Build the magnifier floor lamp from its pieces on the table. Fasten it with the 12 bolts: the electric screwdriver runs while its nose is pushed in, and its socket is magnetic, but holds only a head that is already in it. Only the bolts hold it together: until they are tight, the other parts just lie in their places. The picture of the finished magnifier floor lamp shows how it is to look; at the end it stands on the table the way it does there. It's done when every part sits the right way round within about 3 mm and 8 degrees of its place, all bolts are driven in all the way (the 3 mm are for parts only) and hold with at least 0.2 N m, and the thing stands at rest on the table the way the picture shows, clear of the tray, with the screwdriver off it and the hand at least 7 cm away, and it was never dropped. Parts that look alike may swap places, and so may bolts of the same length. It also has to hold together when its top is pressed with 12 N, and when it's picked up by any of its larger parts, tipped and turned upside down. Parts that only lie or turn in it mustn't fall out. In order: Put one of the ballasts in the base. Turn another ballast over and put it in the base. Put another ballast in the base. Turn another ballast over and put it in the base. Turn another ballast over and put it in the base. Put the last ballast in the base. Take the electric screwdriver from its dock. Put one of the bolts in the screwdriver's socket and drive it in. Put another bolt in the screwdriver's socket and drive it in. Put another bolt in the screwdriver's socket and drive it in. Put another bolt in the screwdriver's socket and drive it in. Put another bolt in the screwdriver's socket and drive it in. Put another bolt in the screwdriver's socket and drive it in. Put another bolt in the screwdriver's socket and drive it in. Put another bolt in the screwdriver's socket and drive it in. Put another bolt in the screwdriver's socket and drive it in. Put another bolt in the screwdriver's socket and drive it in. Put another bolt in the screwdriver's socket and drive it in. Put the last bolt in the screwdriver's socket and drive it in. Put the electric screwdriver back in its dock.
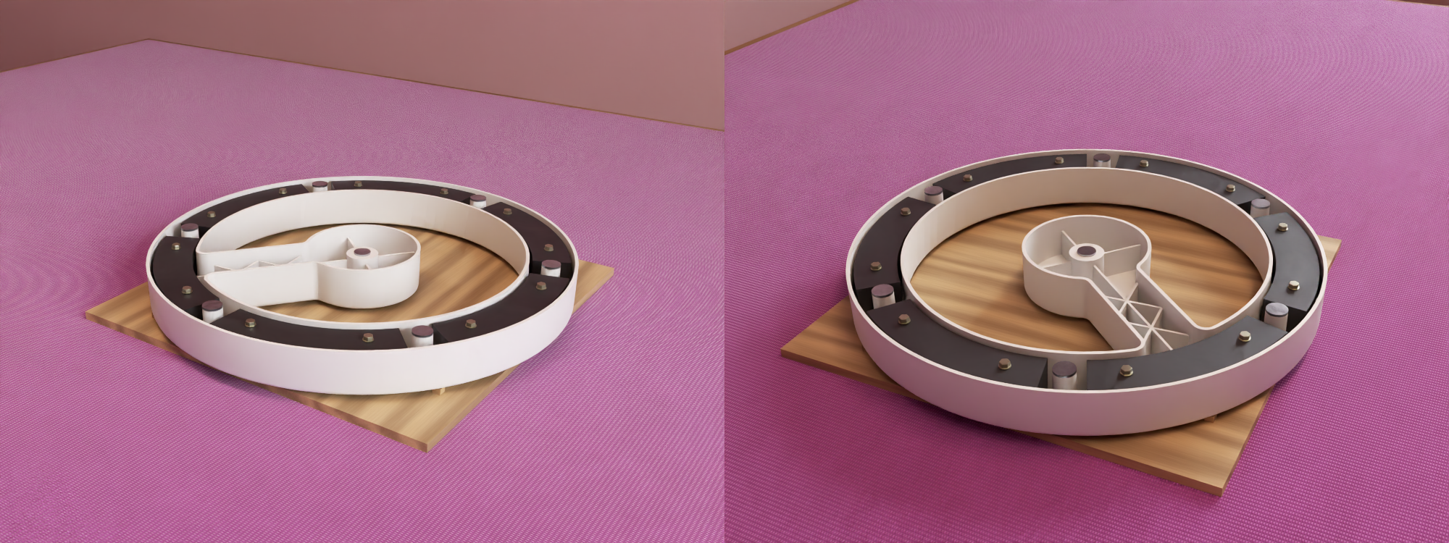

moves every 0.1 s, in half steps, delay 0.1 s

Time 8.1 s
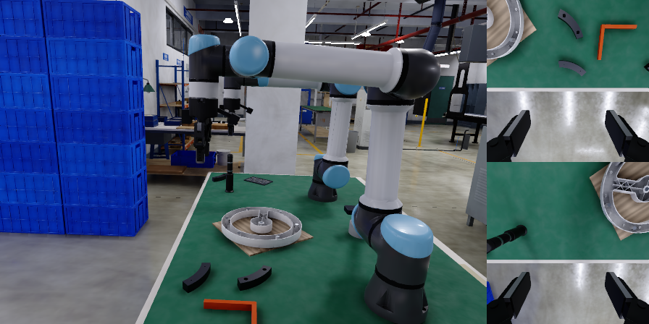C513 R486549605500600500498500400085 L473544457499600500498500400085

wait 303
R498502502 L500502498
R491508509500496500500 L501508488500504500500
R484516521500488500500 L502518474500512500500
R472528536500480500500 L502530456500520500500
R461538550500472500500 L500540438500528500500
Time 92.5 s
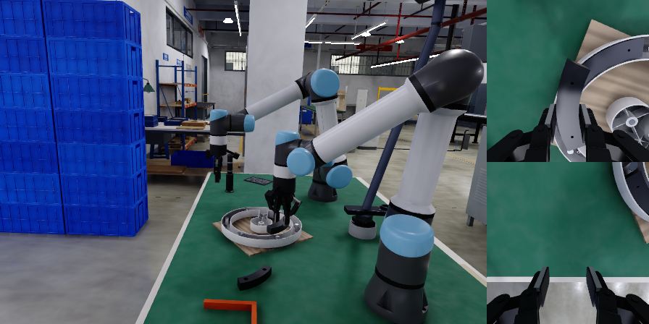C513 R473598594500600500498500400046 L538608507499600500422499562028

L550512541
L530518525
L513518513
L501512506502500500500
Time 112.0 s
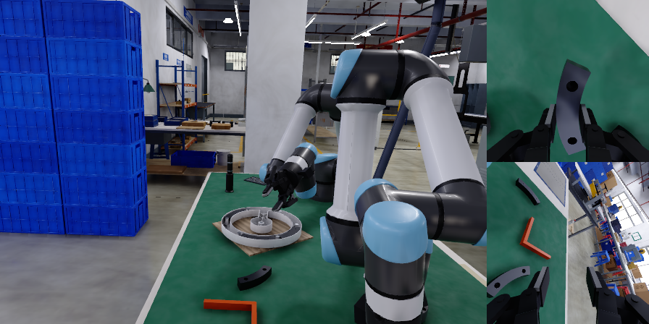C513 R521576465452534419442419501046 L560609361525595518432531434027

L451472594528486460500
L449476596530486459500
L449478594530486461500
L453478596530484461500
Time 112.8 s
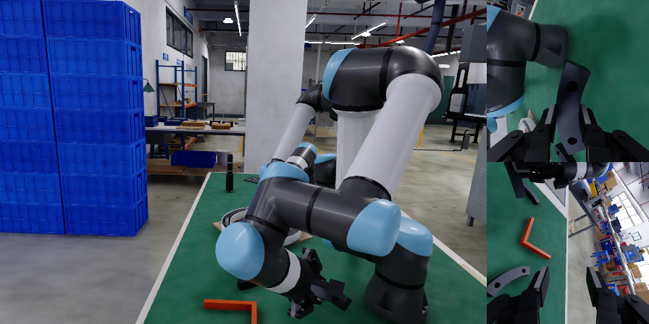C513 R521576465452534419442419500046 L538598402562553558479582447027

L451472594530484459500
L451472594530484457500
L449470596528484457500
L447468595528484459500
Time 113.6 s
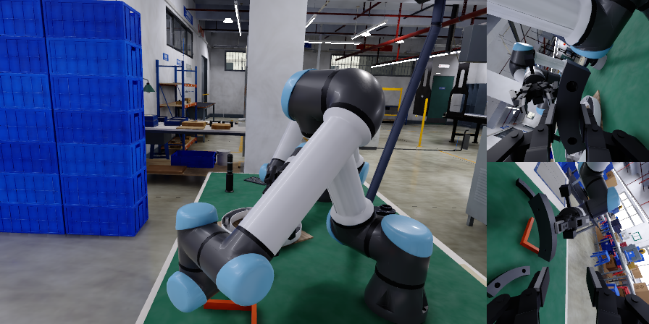C513 R521576465452534419442419500046 L516586442559488579540590484027

L479472574521488466500
L493478556516490475500
L502484540512494483500
L504490522
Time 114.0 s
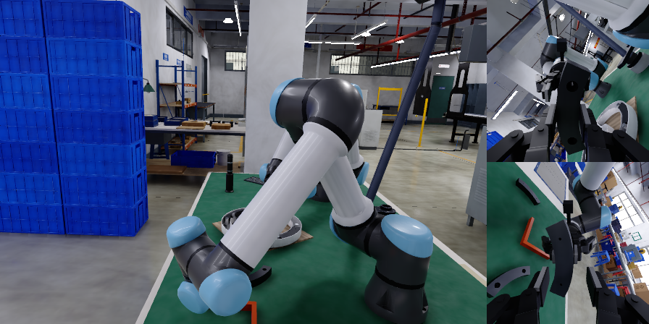C513 R521576465452534419442419500046 L514581454550468580556582497027

L503494510502498496500
hold
hold
hold
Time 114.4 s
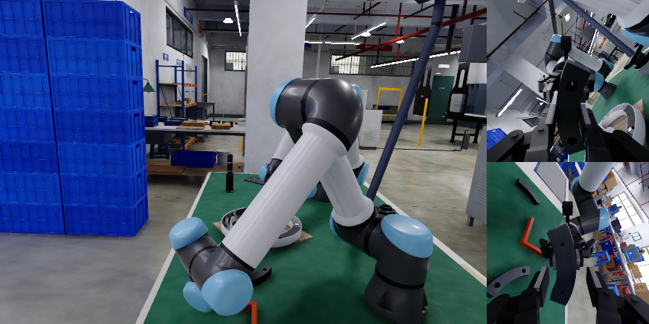C513 R521576465452534419442419500046 L514581456549467581558582499027

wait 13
R498502498500502500500
R496504496498504502500
R496506496498504502500
R494506495498504500500
R493508493
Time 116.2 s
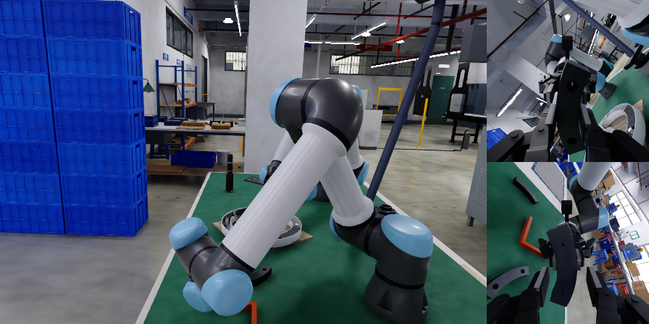C513 R520576464450533420442418502046 L514581456549467581558582499027

R495508493
R495504493
R497502494
R496502496
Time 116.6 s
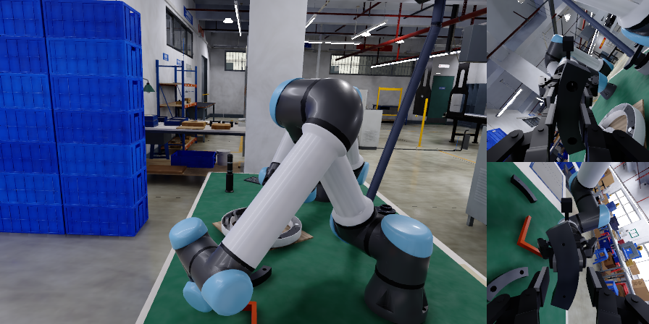C513 R519578463449533420442418503046 L514581456549467581558582499027

R498502498
hold
R500500500500500500460
R500500500500500500460
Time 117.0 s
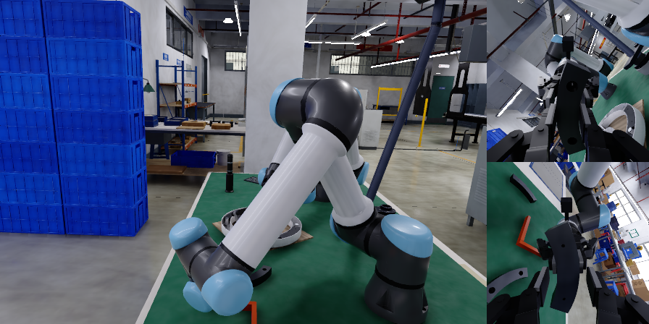C513 R518578462449533420442418503046 L514581456549467581558582499027

R500500500500500500460
R500500500500500500490
R500500498500500500490
R500500498500500500490
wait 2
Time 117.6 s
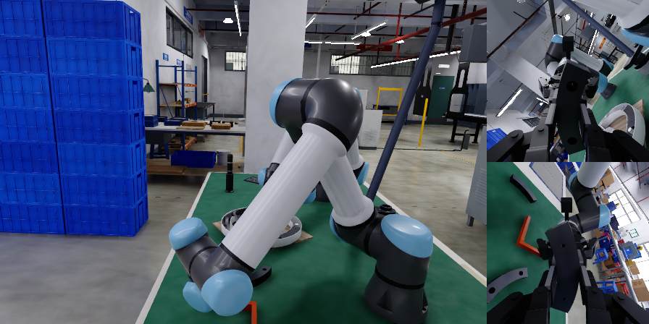C513 R518578462449533420442418503028 L514581455549467580558582498027

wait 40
L502498502500500500521
hold
R498500500 L500500500
hold
hold
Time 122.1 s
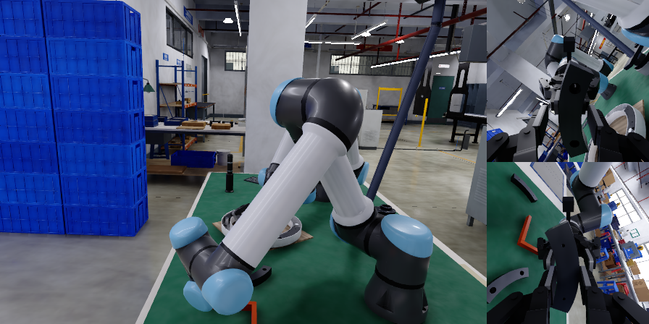C513 R518579462449533421442419503028 L515581455549467580558582498048

hold
hold
R502496504 L497504494
R503496512502500498500 L491508485498500500500
R498502526509502495500 L486516479488496501500
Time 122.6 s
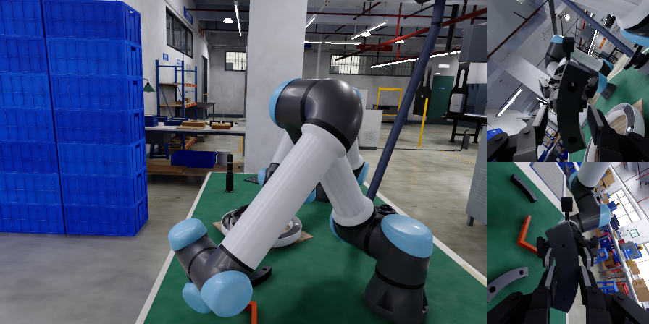C513 R518578463449534421442419502028 L514581454549467581558582498049

R488510541515502489500 L484522478476494504500
R476522560526502482500 L487528485461490508500
R464532577535502475500 L493534493449486509500
R458538584539504472500 L498536502439484510500
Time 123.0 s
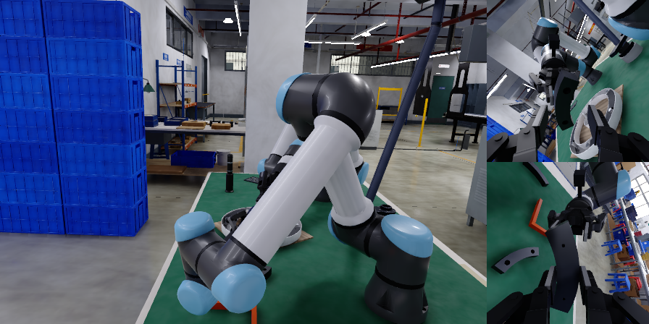C513 R514583476454554430432428489028 L511588451544492590555581480049

R456544586541504470500 L502538504435484512500
R454546586541504470500 L501536506435484512500
R449544588541504470500 L500536504435482512500
R451540592541504472500 L498536502435482512500
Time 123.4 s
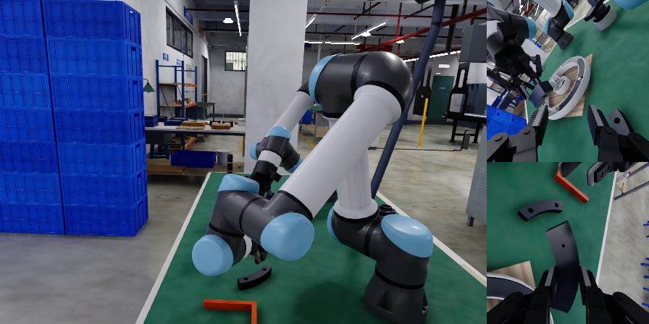C513 R503594494468581452417451473028 L511596451532537587554569451049

R453540596543504472500 L500536500432484514500
R453540590543504472500 L502536500432484514500
R452544582541504472500 L502536500433482512500
R459544570537504473500 L502536498433484512500
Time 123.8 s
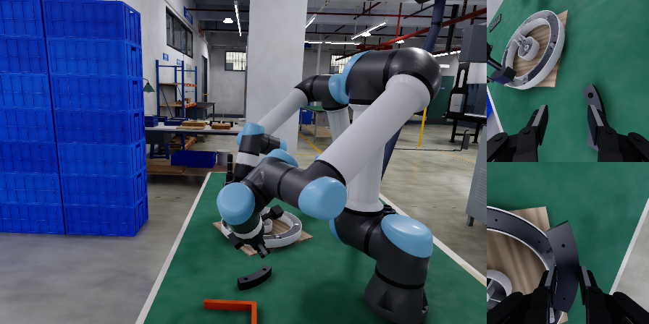C513 R493604514487597481409480464028 L511604451517576563557544431049

R469540555532504477500 L502534498433484512500
R479532534524502484500 L502536498435484512500
R491526515515500491500 L502538500437484512500
R498516504 L500538500445486511500
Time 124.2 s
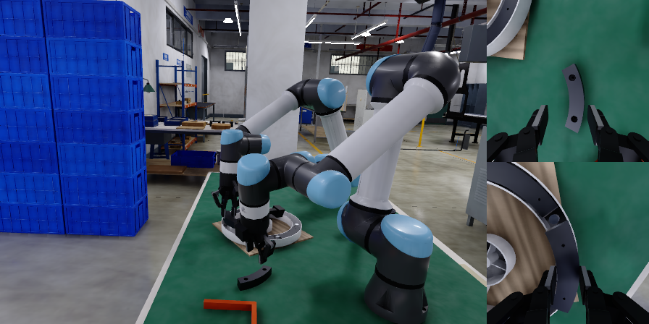C513 R488612523500600499407499464028 L511612451505597522563514424049

R500506500502500500500 L498536498457490510500
L500530498471494507500
L502524500484498502500
L502512500
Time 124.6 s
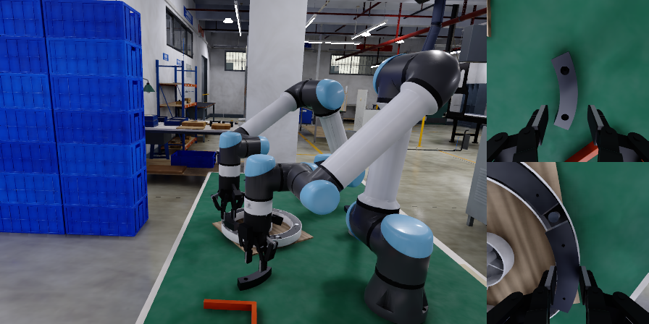C513 R488613523500600500407500464028 L510618451500600500567500426049

hold
hold
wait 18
R500498500 L500502500
L500504500
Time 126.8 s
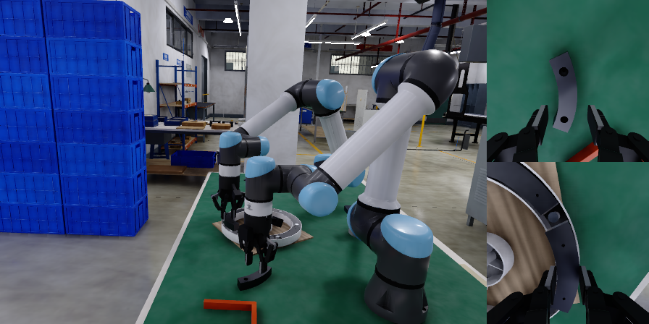C513 R488613523500600500407500464028 L511619451500600500567500426049

R500500502 L502508500
R500502502 L504510502
R500504502 L504510502
R500506502 L502510502
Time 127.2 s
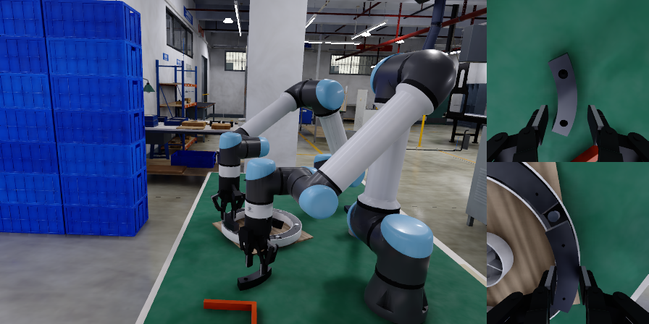C513 R488614523500600500407500464028 L511621451500600500567500426049

R500506502 L502510502
R500508502 L502512502
R500508500 L504512502
R500510500 L504510502
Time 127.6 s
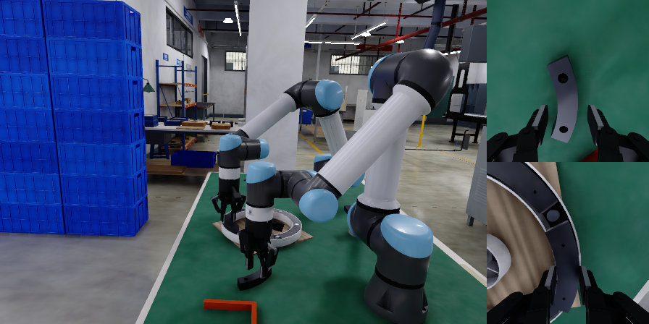C513 R488616523500600500407500464028 L512623451500600500567500426049

R500508500 L502510502
R500508500 L500512502
R500506500500502500500 L500512500
R500504500 L500510500
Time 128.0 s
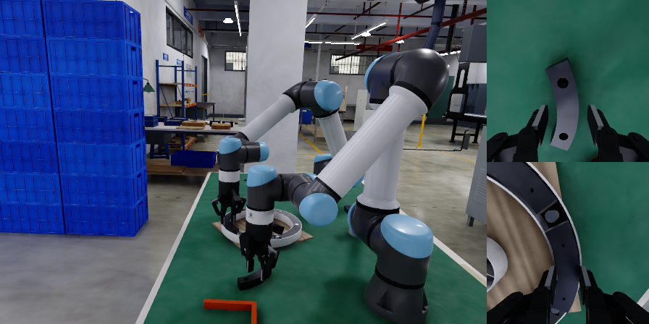C513 R488619523500600500407500464028 L512626452500600500567500426049

R500500500 L500508500
R500500500500500500515 L500506500
R500498500500500500506
hold
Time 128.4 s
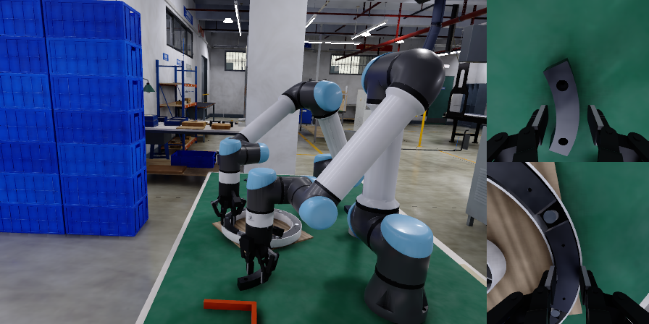C513 R488620523500600500407500465028 L512627452500600500567500426049

hold
hold
hold
L500500500500500498460
L500500500500500498460
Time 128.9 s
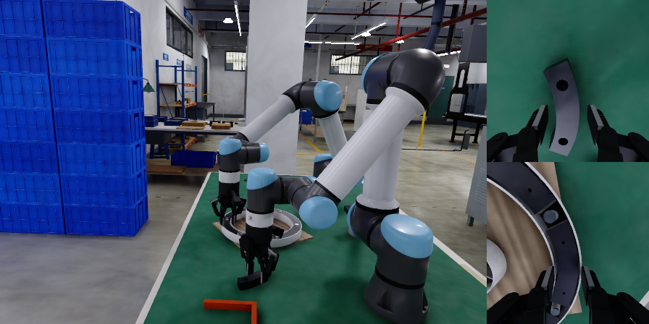C513 R488619523500600500407499464034 L512627452500600500567500426049

L500500500500500500460
L500500500500500500490
L500500500500500500490
L500500500500500500490
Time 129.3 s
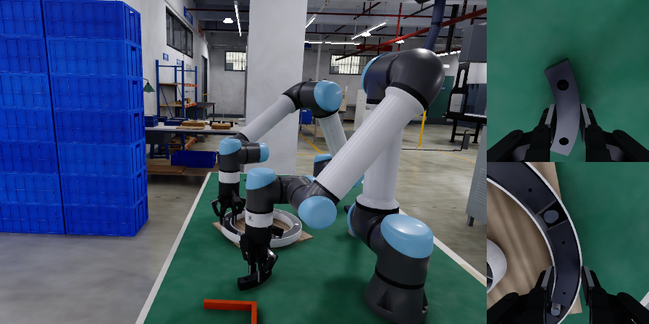C513 R488619523500600500407500464034 L512627452501600500567499426027

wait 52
L500496500
L500488500
L498472500504500502500
L498450502510502501500
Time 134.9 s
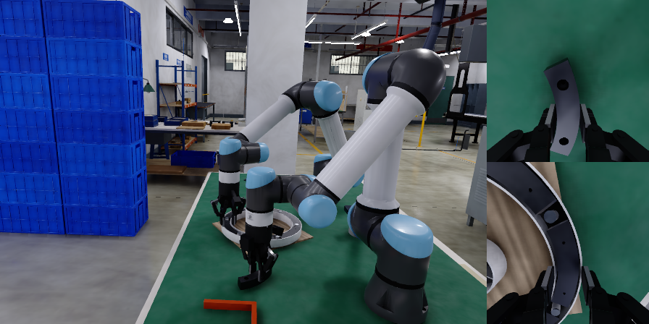C513 R488619523500600500407500464034 L512625452500600501567500426027

L499434506518502500500
L501432510530504501500
L500440516542506500500
L502452522550506499500
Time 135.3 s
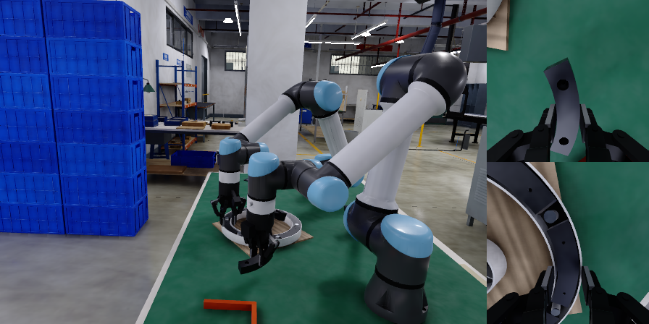C513 R488619523500600500407500465034 L512612454501598522565516425027

R500496500 L501458526554508499500
R500490498498498502500 L505460531558508502500
R505478494489494505500 L505462533558508500500
R513462487479492510500 L503462532558508500500
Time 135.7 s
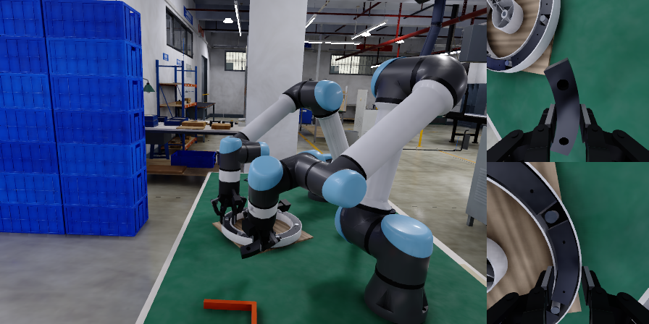C513 R489617523498600496407497463034 L514604461503581558560545434027

R528446477466488515512 L503464530556508499500
R545434466456484520500 L503464528556506499500
R554428457450480523500 L501464528558506500500
R557422451445480525500 L501462528560508500500
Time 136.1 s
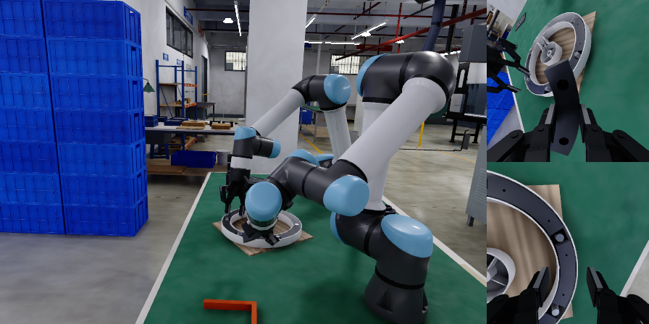C513 R497603516486593466414472457046 L515596467507551586557568454027

R557422449446480523500 L503462528558508500500
R561420446443478525500 L505462529558508500500
R560426445443478525500 L505464529558508500500
R556430445446478523500 L503462526560508500500
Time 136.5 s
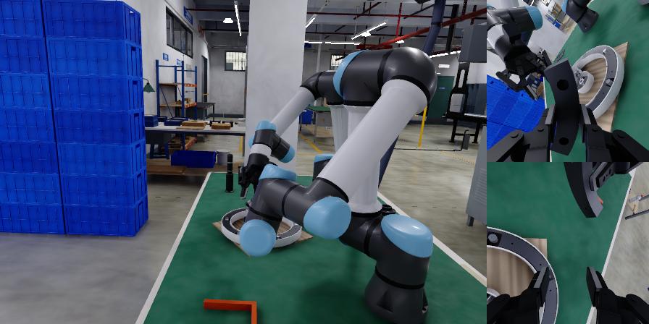C513 R510586505478569431429440463046 L516588473513514598555582482027

R549438446448480521500 L502462524558508500500
R539454448452482519500 L502466522554506499500
R524474456462484516500 L502472518546506498500
R511492467475490510500 L501480512536504499500
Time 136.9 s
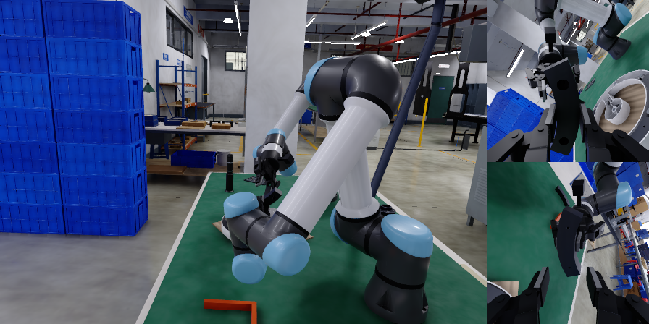C513 R518575494480540411443421477046 L516581479518477596554583510027

R502502476485494505500 L501488508524502498500
hold
R500504496 L502498502504500500500
L502498500502500500500
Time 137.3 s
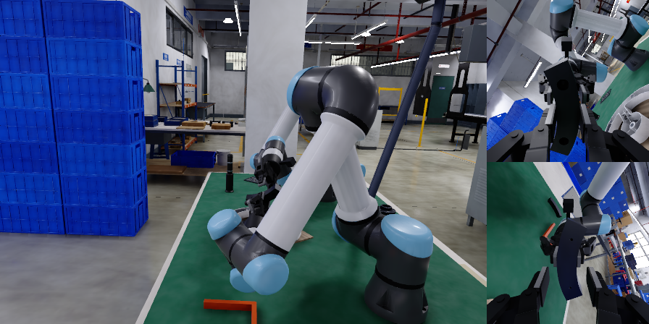C513 R519576491482534408446418481046 L517580480518467593555582518027

hold
hold
R500500500
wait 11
R500500498
R500502496
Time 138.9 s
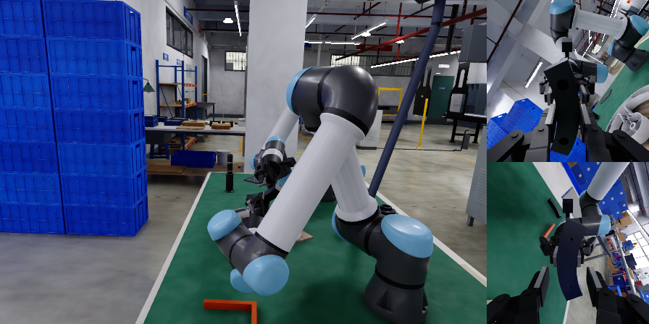C513 R519576491482534408445418481046 L517580480518467592555582518027

R501502494500500498500
R499502492
R499504490
R499504490500498500500
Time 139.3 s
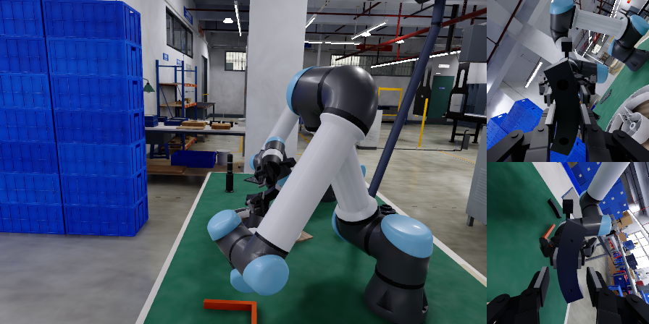C513 R518576490482534408445419481046 L517580480518467592555582518027

R501502490
R499504490
R499504492
R499502494
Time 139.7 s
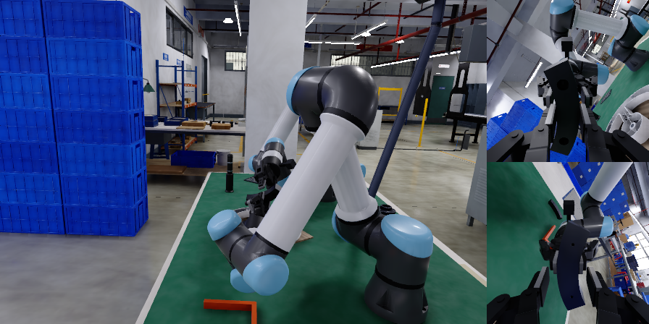C513 R518577487483534408445419480046 L517580480518467592555582518027

hold
hold
R500500500500500500460
R500500500500500500460
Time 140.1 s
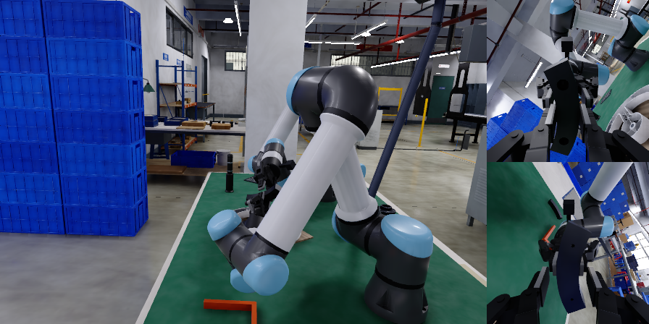C513 R518577487483534408445419480045 L517580480518467592555582518027

R500500500500500500464
hold
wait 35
L500500500500500500521
hold
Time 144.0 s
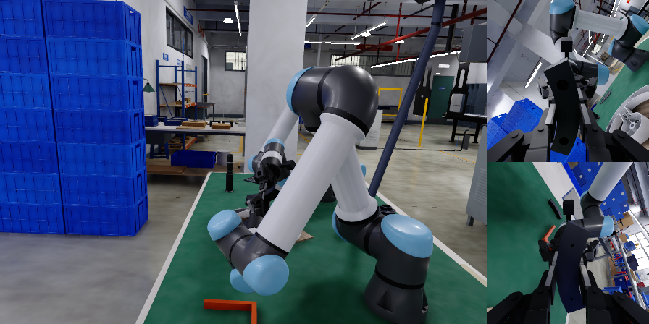C513 R518577487483534408445419480028 L517580480518467593555582518027

hold
hold
hold
hold
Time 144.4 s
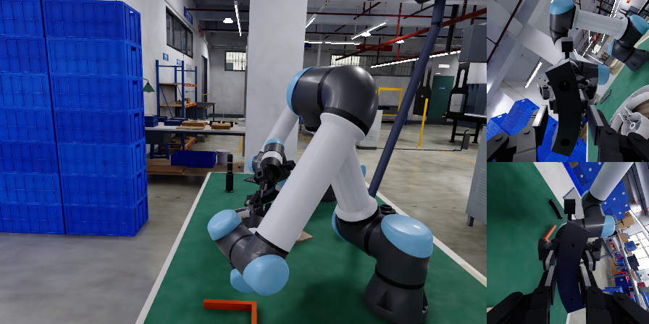C513 R518578487483535408445419480028 L517580480518467593555582518048

R502498504500500500500 L499504494
R503498510502502498500 L498508484
R507502527506504497500 L495514465494502503500
R517510548517506494500 L495518443483504508500
R530520565527510489500 L497522423475506512500
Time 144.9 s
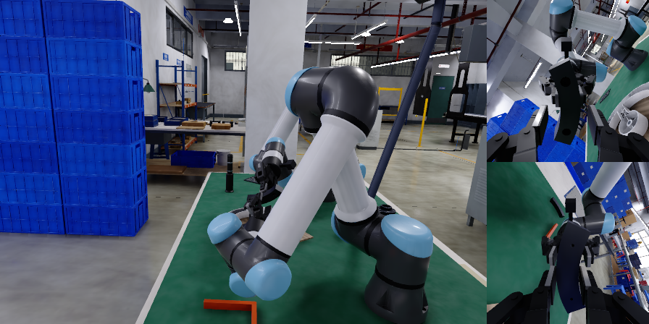C513 R520579491482539410443421478028 L516582474520470593553583515048

R542532580538514484500 L500526412466508517500
R550542589544516480500 L503528404458508520500
R550546587546518478500 L504526400454510522500
R546546585548518479500 L504524396454510522500
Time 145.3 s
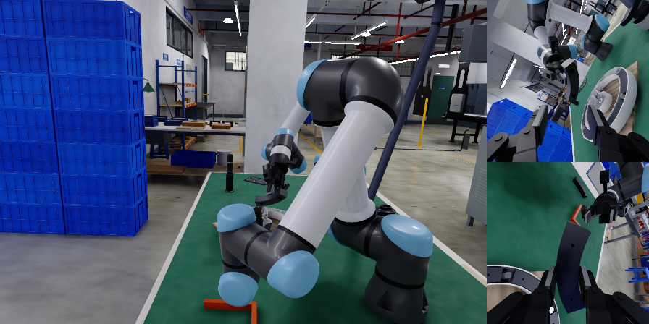C513 R529587508480564426430437465028 L516588454526498596543590490048

R546544587548518479500 L506524394454510524500
R548542589550518479500 L506524394452510523500
R552544589550518479500 L502524394452510521500
R552544587548516479500 L500524394454512522500
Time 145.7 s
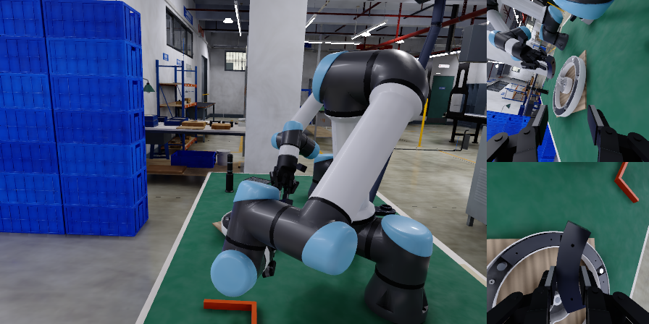C513 R538597526484588455417463458028 L517593431529534589526587458048

R552546587548516479500 L499524389454512524500
R545546579546516480500 L500526392452510523500
R534546560538514484500 L506530396452510521500
R524538541529510487500 L510532398452510521500
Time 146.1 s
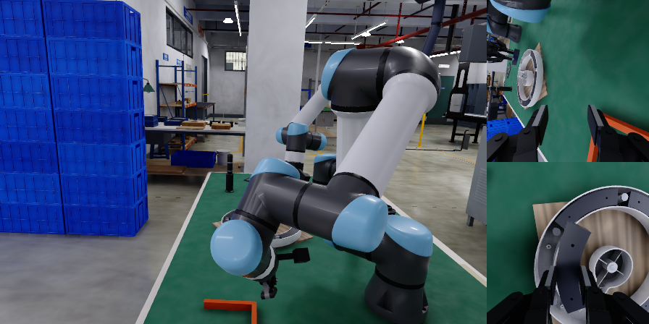C513 R549607544495599488409490461028 L517599407527566570509571430048

R514528521519506492500 L508532396452510521500
R505516509508504497500 L504530394452510521500
R502506500 L501528390452510523500
L500528392452510523500
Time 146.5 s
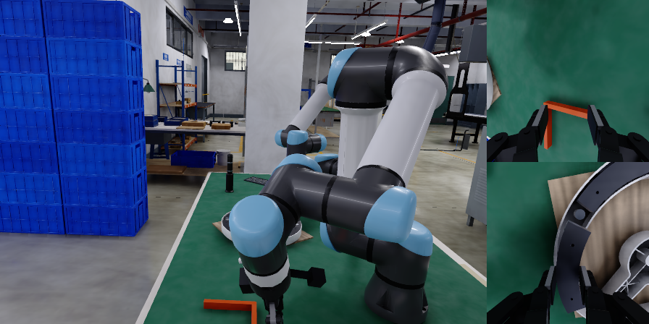C513 R551613548500600499407500464028 L518606385518589543495544410048

L502528396452510521500
L503530410454510520500
L503532430460508518500
L502532454469506513500
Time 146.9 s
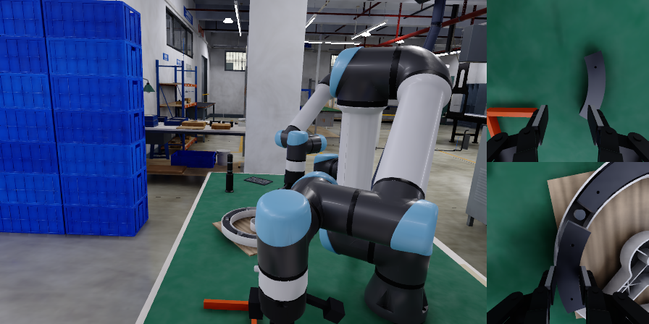C513 R551613548500600499407499464028 L519612363505599512484512402048

L500530478479504508500
L499522494489502505500
L498510500
hold
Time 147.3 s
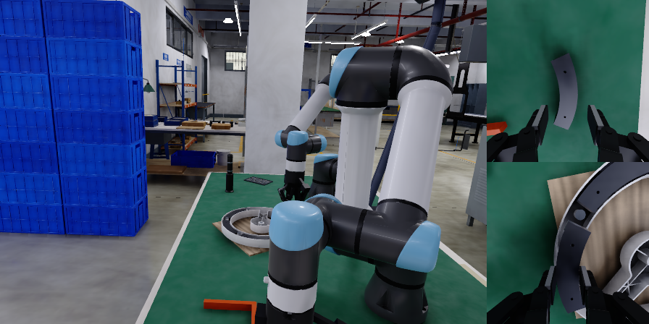C513 R551613548500600499407499464028 L519617359500600500482500402048

hold
hold
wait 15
L500502500
R500498500 L500504500498500500500
